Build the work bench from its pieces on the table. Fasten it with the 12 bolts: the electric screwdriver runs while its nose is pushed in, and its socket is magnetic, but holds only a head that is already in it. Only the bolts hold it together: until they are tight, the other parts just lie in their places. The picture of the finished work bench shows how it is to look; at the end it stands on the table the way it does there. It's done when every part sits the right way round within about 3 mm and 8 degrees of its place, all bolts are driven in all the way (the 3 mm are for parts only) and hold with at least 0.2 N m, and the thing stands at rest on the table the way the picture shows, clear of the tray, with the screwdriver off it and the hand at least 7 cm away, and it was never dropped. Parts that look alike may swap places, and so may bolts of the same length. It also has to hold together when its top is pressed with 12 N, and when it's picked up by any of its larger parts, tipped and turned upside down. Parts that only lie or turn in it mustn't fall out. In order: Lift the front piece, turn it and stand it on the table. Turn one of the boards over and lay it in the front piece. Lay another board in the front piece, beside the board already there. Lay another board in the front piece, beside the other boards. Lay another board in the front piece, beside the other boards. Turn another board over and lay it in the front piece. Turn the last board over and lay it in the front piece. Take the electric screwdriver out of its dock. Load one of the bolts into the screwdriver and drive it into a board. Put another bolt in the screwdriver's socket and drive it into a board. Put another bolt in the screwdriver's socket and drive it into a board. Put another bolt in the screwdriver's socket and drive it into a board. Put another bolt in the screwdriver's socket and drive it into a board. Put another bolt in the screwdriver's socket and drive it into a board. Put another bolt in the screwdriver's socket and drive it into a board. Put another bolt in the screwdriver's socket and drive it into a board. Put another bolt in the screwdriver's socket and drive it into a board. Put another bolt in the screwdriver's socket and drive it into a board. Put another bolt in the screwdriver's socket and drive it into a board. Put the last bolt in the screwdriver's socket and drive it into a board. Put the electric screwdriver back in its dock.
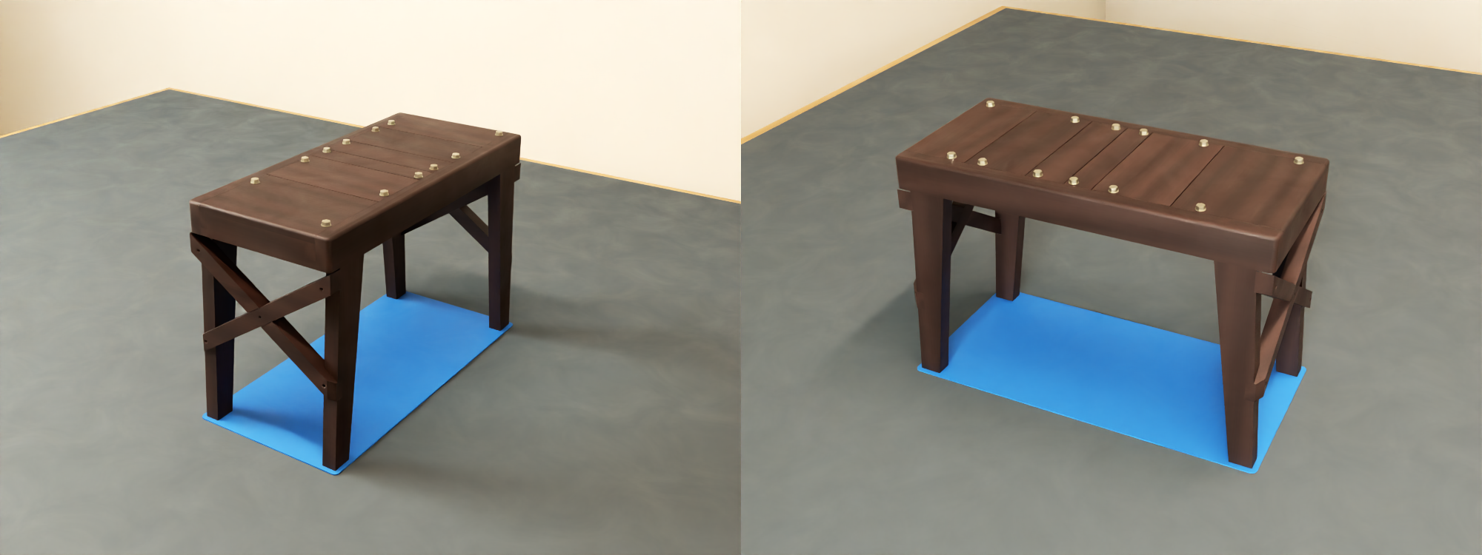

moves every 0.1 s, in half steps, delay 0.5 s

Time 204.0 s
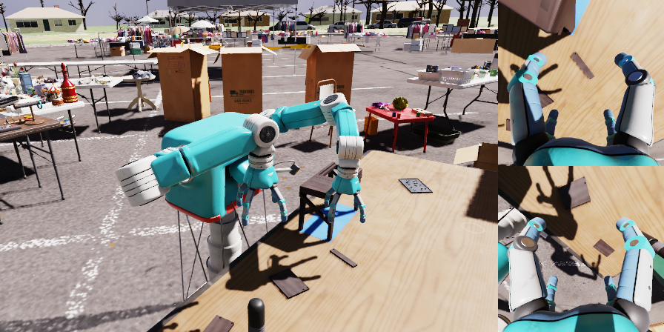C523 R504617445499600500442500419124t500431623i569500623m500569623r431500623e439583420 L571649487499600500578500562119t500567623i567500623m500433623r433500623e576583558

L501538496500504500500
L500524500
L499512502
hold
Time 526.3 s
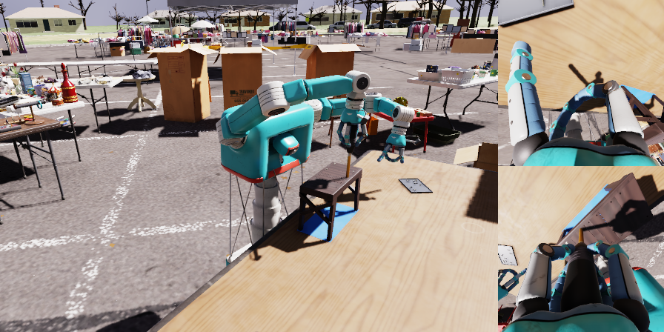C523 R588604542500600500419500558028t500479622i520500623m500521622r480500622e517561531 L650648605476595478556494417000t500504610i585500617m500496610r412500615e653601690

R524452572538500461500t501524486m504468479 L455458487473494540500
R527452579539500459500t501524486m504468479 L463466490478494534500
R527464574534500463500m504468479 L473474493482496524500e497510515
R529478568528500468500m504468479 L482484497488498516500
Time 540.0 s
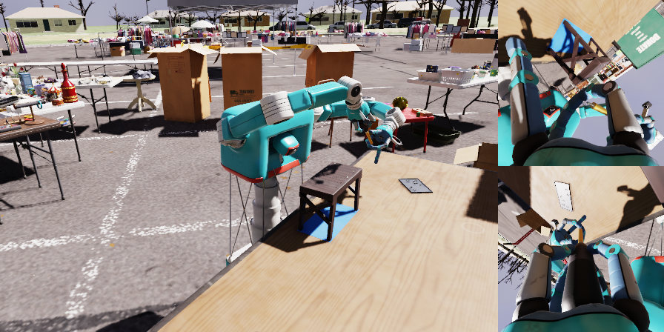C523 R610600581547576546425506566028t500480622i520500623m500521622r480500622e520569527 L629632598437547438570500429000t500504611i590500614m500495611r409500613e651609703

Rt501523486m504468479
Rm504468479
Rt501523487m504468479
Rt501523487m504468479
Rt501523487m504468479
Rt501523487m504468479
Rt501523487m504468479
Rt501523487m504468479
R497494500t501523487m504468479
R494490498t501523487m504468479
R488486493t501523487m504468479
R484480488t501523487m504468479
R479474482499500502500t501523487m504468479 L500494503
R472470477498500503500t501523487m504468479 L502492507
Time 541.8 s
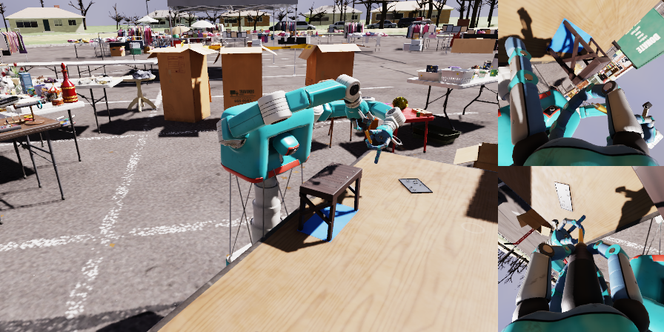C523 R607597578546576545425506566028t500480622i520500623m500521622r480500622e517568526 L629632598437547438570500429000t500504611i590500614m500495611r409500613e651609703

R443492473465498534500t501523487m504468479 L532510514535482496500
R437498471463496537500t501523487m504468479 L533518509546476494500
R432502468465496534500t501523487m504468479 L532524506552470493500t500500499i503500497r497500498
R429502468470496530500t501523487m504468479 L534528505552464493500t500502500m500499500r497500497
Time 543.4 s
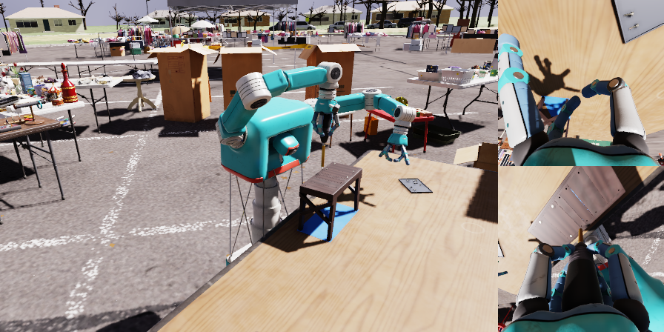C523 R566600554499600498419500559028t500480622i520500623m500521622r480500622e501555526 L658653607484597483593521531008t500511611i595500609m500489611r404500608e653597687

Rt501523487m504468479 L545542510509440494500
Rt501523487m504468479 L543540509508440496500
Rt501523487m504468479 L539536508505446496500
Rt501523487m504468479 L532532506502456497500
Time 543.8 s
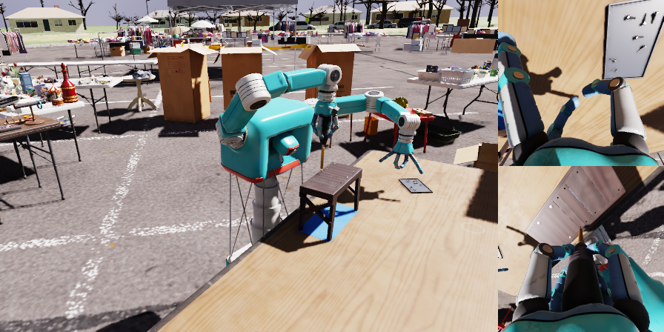C523 R566601554499600498419500559028t500480622i520500623m500521622r480500622e501555526 L668663608495600494570508571010t500512611i596500609m500488611r404500608e654600682

Rt501523487m504468479 L524522505501468498500
Rt501523487m504468479 L515512503501478498500
Rt501523487m504468479 L508504503501488498500
Rt501523487m504468479
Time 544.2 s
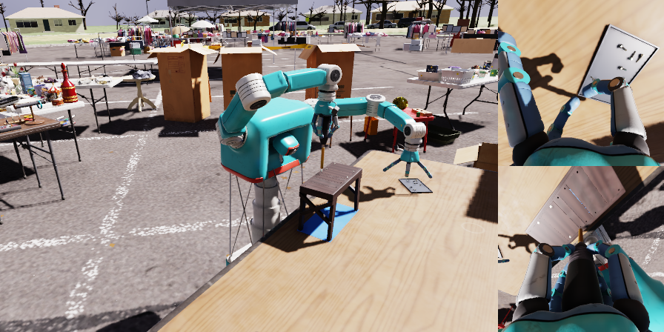C523 R566601554499600498419500559028t500480622i520500623m500521622r480500622e501555526 L678672610499600499533501594010t500512611i596500609m500488611r404500608e654604678

Rt501523487m504468479 L499498502
Rt501523487m504468479
Rt501523487m504468479
Rt501523487m504468479
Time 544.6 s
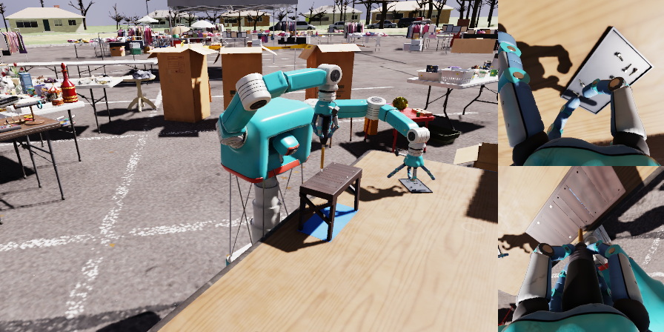C523 R566601554499600498419500559028t500480622i520500623m500521622r480500622e501555526 L682676611500600500515500599010t500512611i596500609m500488611r404500608e654606676

Rt501523487m504468479
Rt501523487m504468479
Rt501523487m504468479
Rt501523487m504468479
Rt501523487m504468479
Rt501523487m504468479
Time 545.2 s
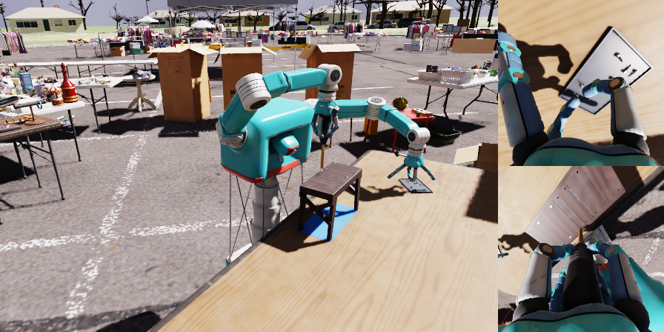C523 R566601554499600498419500559028t500480622i520500623m500521622r480500622e501555526 L682676611500600500515500599010t500512611i596500609m500488611r404500608e654606676

Rt501523487m504468479
Rt501523487m504468479
Rt501523487m504468479
R498498499t501523487m504468479
R498502496t501523487m504468479
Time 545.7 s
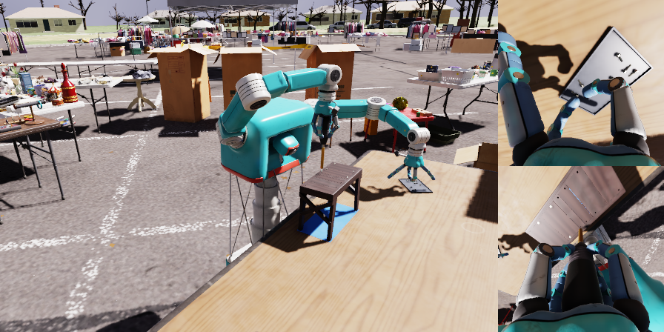C523 R566601554499600498419500559028t500480622i520500623m500521622r480500622e501555526 L682676611500600500515500599010t500512611i596500609m500488611r404500608e654606676

R498504496t501523487m504468479e496498499
R498502499t501523487m504468479
R499502502t501523487m504468479
R499504502t501523487m504468479
Rt501523487m504468479
Rt501523487m504468479
Rt501523487m504468479
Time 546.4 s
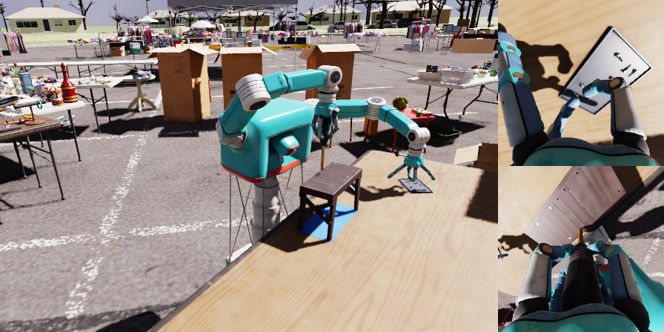C523 R566602553499600498419500559028t500480622i520500623m500521622r480500622e500555526 L682676611500600500515500599010t500512611i596500609m500488611r404500608e654606676

Rt501523487m504468479
Rt501523487m504468479
Rt501523487m504468479
Rt501523487m504468479
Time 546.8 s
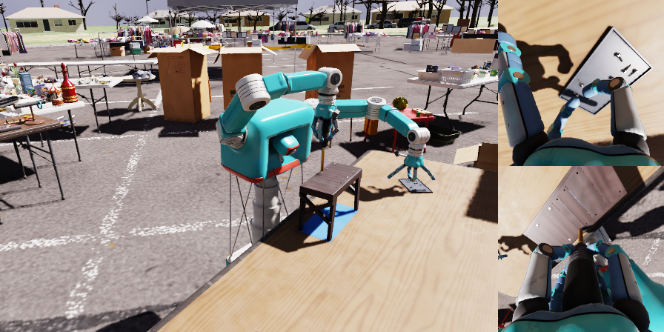C523 R566603553499600498419500559028t500480622i520500623m500521622r480500622e501556525 L682676611500600500515500599010t500512611i596500609m500488611r404500608e654606676

Rt501523487m504468479
Rt501523487m504468479
Rt501523487m504468479
Rt501523487m504468479
Rt501523487m504468479
Rt501523487m504468479
Rt501523487m504468479
Rt501523487m504468479
Rt501523487m504468479
Rt501523487m504468479
Rt501523487m504468479
Rt501523487m504468479
Rt501523487m504468479
Rt501523487m504468479
Rt501523487m504468479
Rt501523487m504468479
Rt501523487m504468479
Rt501523487m504468479
Rt501523487m504468479
Rt501523487m504468479
Rt501523487m504468479
Rt501523487m504468479
Rt501523487m504468479
Rt501523487m504468479
Rt501523487m504468479
Rt501523487m504468479
Rt501523487m504468479
Rt501523487m504468479
Rt501523487m504468479
R498496503t501523487m504468479 L499498502
R498500503t501523487m504468479 L499504502500506500500
Rt501523487m504468479 L500512500500512500500t500499500m500501500r500500501
R497500500t501523487m504468479 L501522498498520499500t500499499i498500502m500502499r501500502
Rt501523487m504468479 L501526498498522499500i497500503r503500502
R496498502t501523487i466500476m504468479 L500526500500518500500r504500504
Rt501523487m504468479 L500524500500512500500r502500502
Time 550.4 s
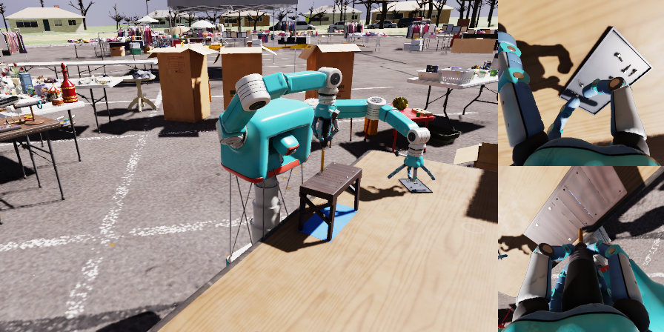C523 R566603553499600498419500559028t500480622i520500623m500521622r480500622e500556525 L682677611500600500517500599010t500512611i596500609m500488611r404500608e654606676

R499496502t501523487m504468479 L499520502500506500500
R500496500t501523487m504468479 L497516500
R500496500t501523487m504468479 L497510500e501500496
Rt501523487m504468479 L499504502
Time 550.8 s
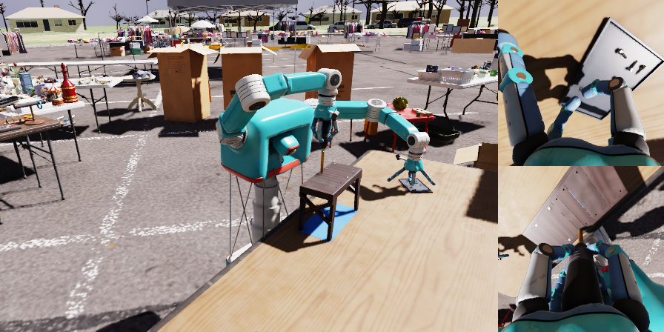C523 R566604553499600498419500559028t500480622i520500623m500521622r480500622e500556525 L682683611500600500531500595008t500511610i594500611m500490610r407500611e654609675

R500496503t501523487m504468479 Lt500500501
Rt501523487m504468479 L499502502
R499498502t501523487m504468479
R497502500t501523487m504468479
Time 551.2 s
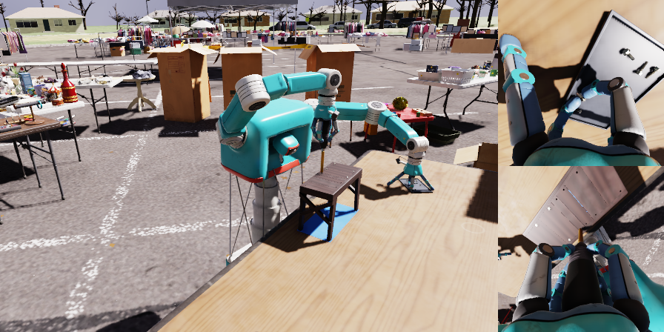C523 R566604553499600498419500559028t500480622i520500623m500521622r480500622e500556525 L682686610500600500533500594006t500510609i593500611m500490609r407500611e654611674

R497504500t501523487m504468479
R499508502t501523487m504468479
R499508502t501523487i467500477m504468479
R500508500502498501500t501523487m504468479
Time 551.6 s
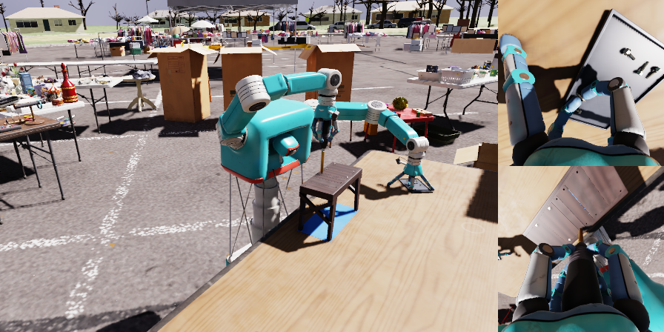C523 R566604553499600498419500559028t500480622i520500623m500521622r480500622e501557525 L682686610500600500533500594006t500510609i593500611m500490609r407500611e654611674

R500508500t501523487m504468479
R498508499t501523487m504468479
R498508499t501523487m504468479
R498510499t501523487m504468479
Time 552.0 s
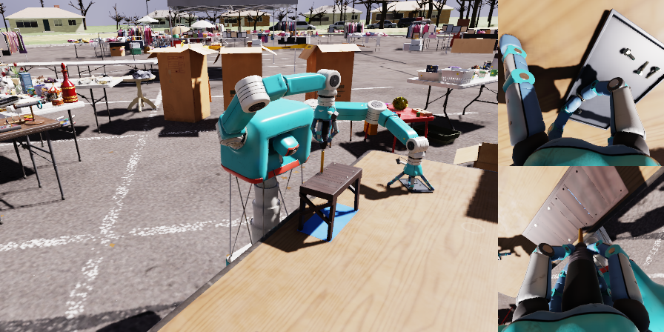C523 R566605553499600498419500559028t500480622i520500623m500521622r480500622e500557525 L682686610500600500533500594006t500510609i593500611m500490609r407500611e654611674

Rt501523487m504468479
Rt501523487m504468479
R500510500t501523487m504468479
Rt501523487m504468479
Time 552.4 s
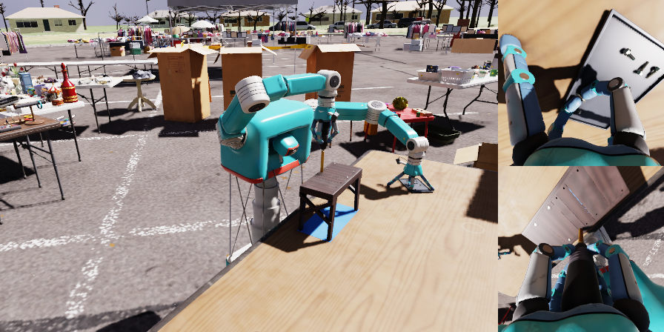C523 R566605553499600499418500558028t500480622i520500623m500521622r480500622e500557525 L682686610500600500533500594006t500510609i593500611m500490609r407500611e654611674

Rt501523487m504468479
R498510499t501523487m504468479
Rt501523487m504468479
Rt501523487m504468479
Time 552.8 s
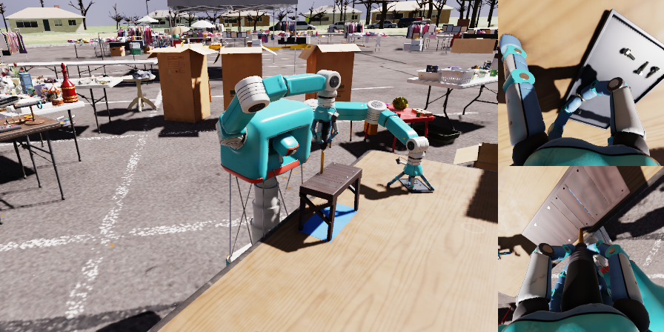C523 R566606553499600499418500558028t500480622i520500622m500521622r480500622e500557524 L682686610500600500533500594005t500510609i593500611m500490609r407500611e654611674

Rt501523487m504468479 Lt500500501m500500501
Rt501523487m504468479 Lt500498500i499500501m500503499r501500501
Rt501523487m504468479 Lt500496498i497500502m500507496r503500503
Rt501523487m504468479 Lt500496498i495500504m500507496r506500504
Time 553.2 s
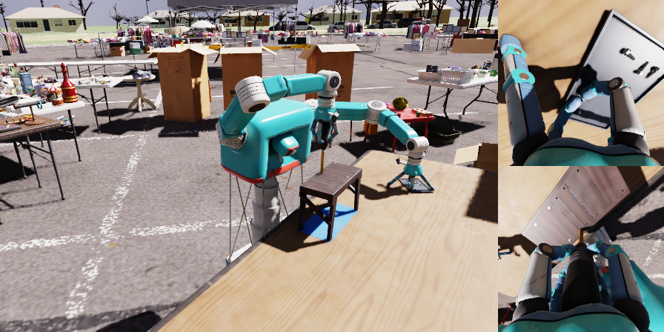C523 R566606553499600499418500558028t500480622i520500622m500521622r480500622e500557524 L682686610500600500533500594005t500510609i593500611m500490609r407500611e654611674

Rt501523487m504468479 Lt500496498i494500504m500506496r506500505
R497508500t501523487m504468479
Rt501523487m504468479 Lm500505497
Rt501523487m504468479 Lm500506497
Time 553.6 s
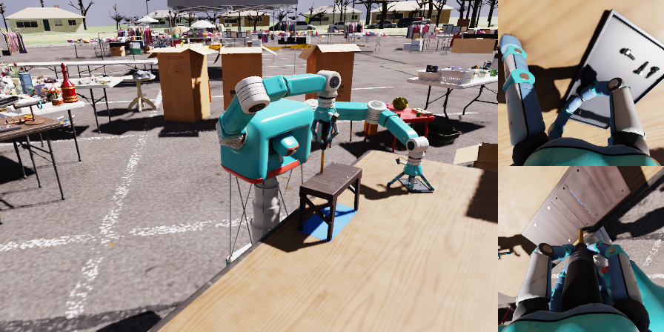C523 R566606553499600499418500558028t500480622i520500622m500521622r480500622e500557524 L682687611500600500533500594001t500508608i593500612m500493608r407500612e654611674

Rt501523487m504468479 Li495500504r506500505
Rt501523487m504468479 Lt500496498
Rt501523487m504468479 Li495500504r507500505
Rt501523487m504468479 L497500500m500506496
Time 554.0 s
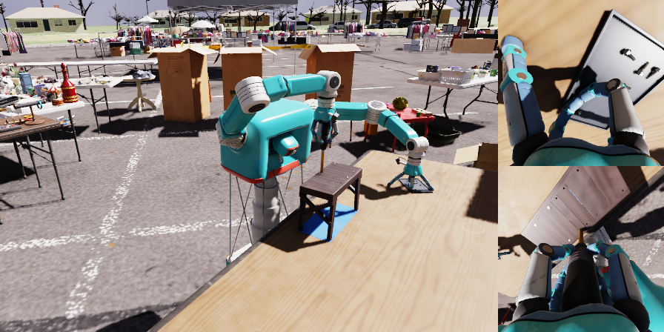C523 R566606553499600499418500558028t500480622i520500622m500521622r480500622e500557524 L682687610500600500533500594000t500507608i591500613m500494607r408500612e654611674

Rt501523487m504468479 L497496500t500495497m500507495
Rt501523487m504468479 L496492502i495500504
Rt501523487m504468479 L496488502i494500504
Rt501523487m504468479 L494484501m500508495
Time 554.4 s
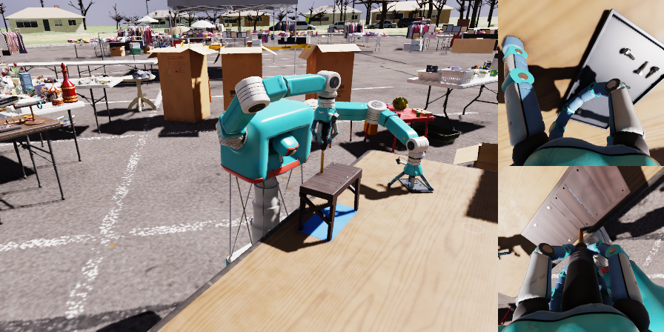C523 R566606553499600499418500558028t500480622i520500622m500521622r480500622e500558524 L683686610500600500533500594000t500507609i591500613m500494608r409500613e654611674

Rt501523487m504468479 L496480499
Rt501523487m504468479 L497480500m500508494
Rt501523487m504468479 L499482502i503500498
Rt501523487m504468479
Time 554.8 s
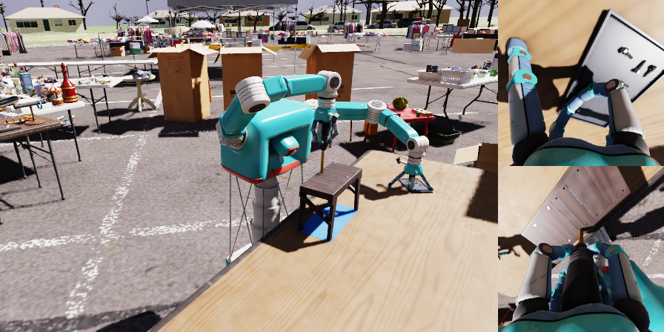C523 R566606553499600499418500558028t500480622i520500622m500521622r480500622e500558524 L683685611500600500533500594000t500506609i587500616m500494609r412500615e654610674

Rt501523487m504468479r530500481
Rt501523487m504468479 L500496500
Rt501523487m504468479
Rt501523487m504468479
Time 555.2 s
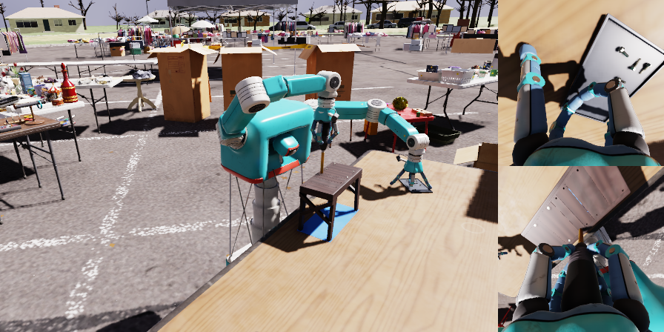C523 R566606553499600499419500558028t500480622i520500622m500521622r480500622e500558524 L682682611500600500533500594000t500506609i581500620m500495609r417500619e654608675

Rt501523487m504468479 Lt500496497m500506495
Rt501523487m504468479 Lt500497498m500505496
Rt501523487m504468479 Lt500498499m500504497
Rt501523487m504468479 Li503500498m500503497
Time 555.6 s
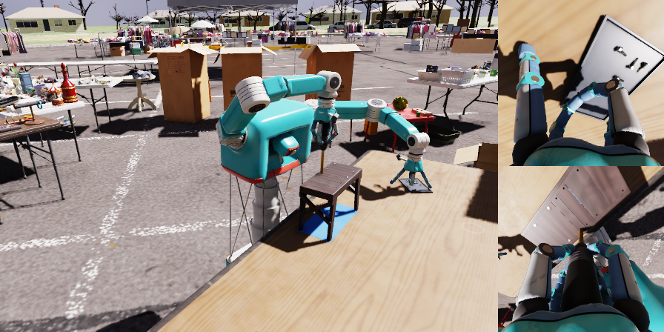C523 R566606553499600499419500558028t500480622i520500622m500521622r480500622e500558524 L682682610500600500533500594000t500506609i582500620m500495609r418500619e654608675

Rt501523487m504468479 Li504500497m500503498r497500498
Rt501523487m504468479 Lt500499499r496500497
Rt501523487m504468479 Li505500497m500502498r495500497
Rt501523487m504468479 Li506500496r495500496
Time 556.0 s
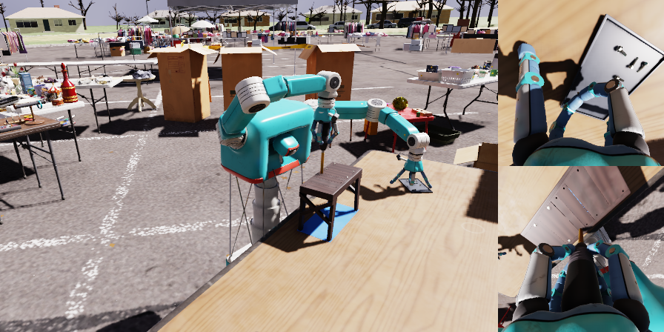C523 R566606553499600499418500558028t500480622i520500623m500521622r480500622e500558524 L682682610500600500533500594000t500506609i582500620m500495609r418500619e654608675

Rt501523487m504468479 L499492502t500499500r495500496
R499502502t501523487m504468479 L497486500500502500500
R499498502t501523487m504468479 L491474499500508500500i503500498m500502499r495500497
R497492500t501523487m504468479 L482464497499516502500i503500498
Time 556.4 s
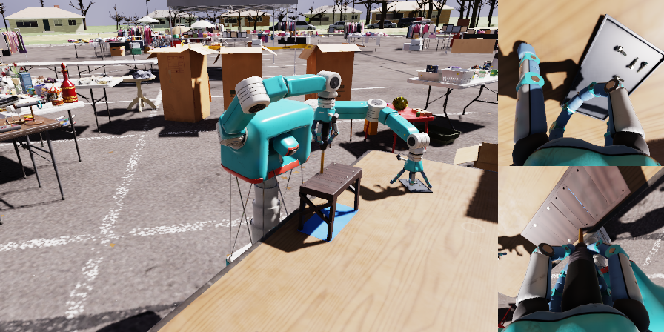C523 R566606553499600499418500558028t500480622i520500623m500521622r480500622e500558524 L682682610500600500533500594000t500506609i582500619m500494609r417500619e654608675

R497488500t501523487i467500478m504468479 L470454493497530500500m500501500
R499484502t501523487m504468479 L460446493496542502500
R499496502t501523487m504468479 L506508505500490500500
R498500503t501523487m504468479 Lt500499500
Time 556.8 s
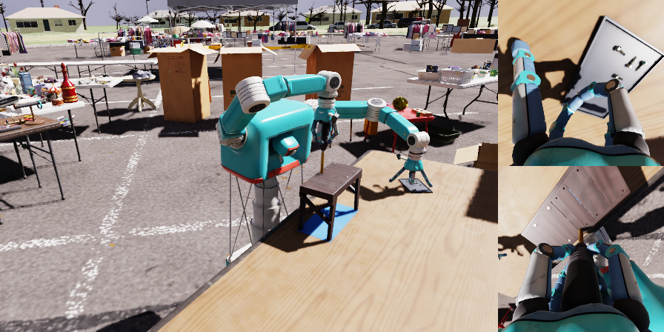C523 R566606553499600499419500558028t500480622i520500623m500521622r480500622e500557524 L682679610500600500535500593000t500506610i587500616m500495608r415500618e654607675

Rt501523487m504468479 Lm500501500
Rt501523487m504468479
Rt501523487m504468479 Lt500499499
Rt501523487m504468479
